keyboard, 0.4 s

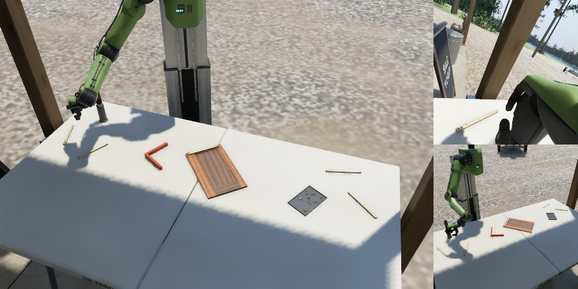R -695 1033 1430, -27 96 7, -56 -22 80, 8, tips 18 31 106, 18 63 108, 6 44 74, -10 40 66. Base. Camera 1197, -1 65 76, 100 1 0

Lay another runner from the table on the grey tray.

> d10 r3 s13 k1 q1 l1 B 0 0 -0.1
